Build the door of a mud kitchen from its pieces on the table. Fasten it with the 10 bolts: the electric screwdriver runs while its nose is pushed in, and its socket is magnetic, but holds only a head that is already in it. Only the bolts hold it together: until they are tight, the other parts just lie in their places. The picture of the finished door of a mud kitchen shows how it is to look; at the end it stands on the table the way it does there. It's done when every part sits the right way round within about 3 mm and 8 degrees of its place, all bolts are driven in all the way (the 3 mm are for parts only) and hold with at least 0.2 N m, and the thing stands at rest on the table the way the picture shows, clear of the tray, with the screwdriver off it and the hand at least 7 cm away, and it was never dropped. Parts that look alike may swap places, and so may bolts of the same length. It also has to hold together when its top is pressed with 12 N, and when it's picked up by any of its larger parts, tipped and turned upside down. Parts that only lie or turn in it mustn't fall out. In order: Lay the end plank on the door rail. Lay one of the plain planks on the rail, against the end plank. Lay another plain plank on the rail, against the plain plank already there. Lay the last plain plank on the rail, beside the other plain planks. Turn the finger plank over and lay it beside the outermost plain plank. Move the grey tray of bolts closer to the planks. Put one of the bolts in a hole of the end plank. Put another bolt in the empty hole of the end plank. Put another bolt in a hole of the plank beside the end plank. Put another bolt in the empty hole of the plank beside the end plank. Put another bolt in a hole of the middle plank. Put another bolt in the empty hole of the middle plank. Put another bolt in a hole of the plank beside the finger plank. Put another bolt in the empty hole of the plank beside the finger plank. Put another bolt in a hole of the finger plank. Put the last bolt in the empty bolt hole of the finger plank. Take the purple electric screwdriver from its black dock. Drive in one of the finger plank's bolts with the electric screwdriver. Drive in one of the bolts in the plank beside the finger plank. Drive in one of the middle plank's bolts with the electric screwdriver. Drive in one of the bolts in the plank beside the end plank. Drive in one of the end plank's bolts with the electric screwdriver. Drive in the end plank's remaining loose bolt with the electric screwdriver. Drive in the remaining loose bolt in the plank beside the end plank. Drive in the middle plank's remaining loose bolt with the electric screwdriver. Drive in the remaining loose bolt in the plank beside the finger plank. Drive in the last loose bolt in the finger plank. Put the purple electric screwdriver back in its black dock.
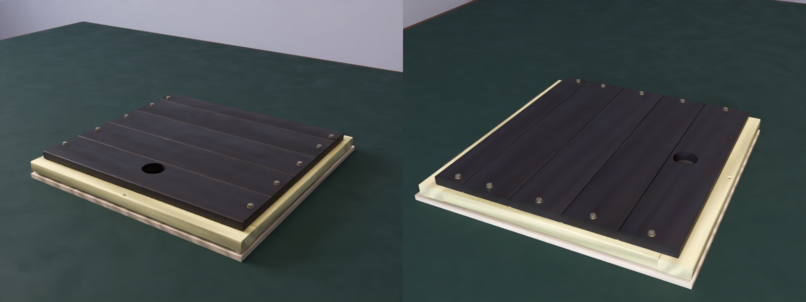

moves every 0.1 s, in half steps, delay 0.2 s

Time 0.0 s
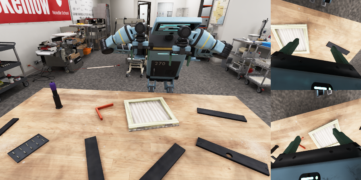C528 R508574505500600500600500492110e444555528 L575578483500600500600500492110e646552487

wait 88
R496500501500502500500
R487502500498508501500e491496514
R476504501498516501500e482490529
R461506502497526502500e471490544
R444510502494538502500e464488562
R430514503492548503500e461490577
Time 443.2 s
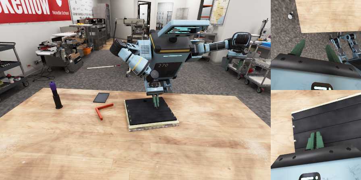C528 R536637444511578439401501484006e469550498 L685590503500600500406500534071e718554570

R450472520538520477500
R441482525544524472500e441510555
R436492528550526470500
R433498531553526470500
R432502529555528473500
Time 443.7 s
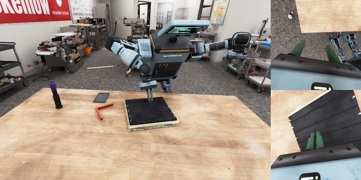C528 R524628449520590460403522502006e456546511 L685590503500600500406500534071e718554570

R433502531556528478500
R431504532558528481500
R430504530558526484500e491528504
R430506530559526485500
R433510531559526488500
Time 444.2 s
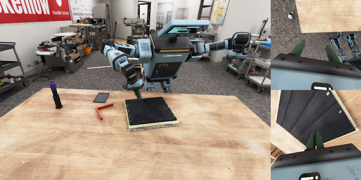C528 R506628457537593500416534542006e446555520 L685590503500600500406500534071e718554570

R436514528557524492500
R445520524552518496500
R453524518543514497500
R467526513529510498500
R480526510517506500500
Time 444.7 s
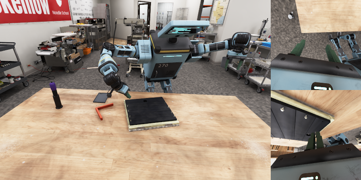C528 R488631464550579536431511572006e448560515 L685590503500600500406500534071e718554570

R489522506508504501500
R496518501
R500510500
hold
R500500500
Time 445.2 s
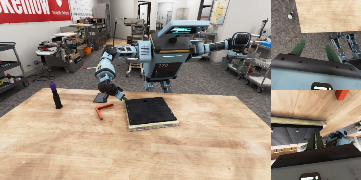C528 R483638466553572545436500577006e451564511 L685590503500600500406500534071e718554570

hold
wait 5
R501504502
R501508502
R501510502
R501510502
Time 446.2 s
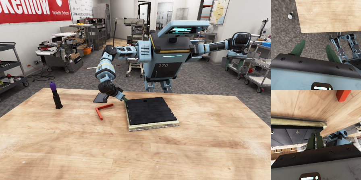C528 R483639466553572545436500577006e451564511 L685590503500600500406500534071e718554570

R500510500
R500508500
hold
hold
hold
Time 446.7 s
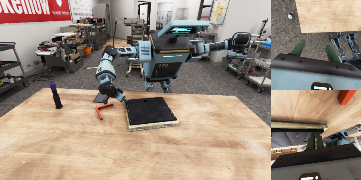C528 R483641467553572545436500577006e452565510 L685590503500600500406500534071e718554570

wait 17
R500500500502500499514
R500500500502500499509
hold
hold
hold
R500496500
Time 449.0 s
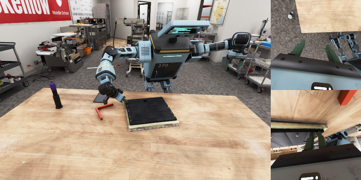C528 R483641467553572545436500577015e452565510 L685590503500600500406500534071e718554570

R500488500
R497478502500500503500
R494470505499500506500
R487466512498502511500
R474466519498504521500
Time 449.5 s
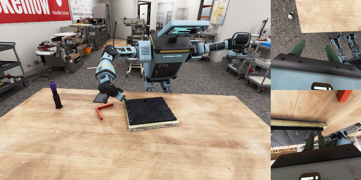C528 R483638467553572545436499576015e451564511 L685590503500600500406500534071e718554570

R463470528498508531500e467484550
R454476535499510538509
R443490543498512547500
R436500551495512554500
R434504552494514555500
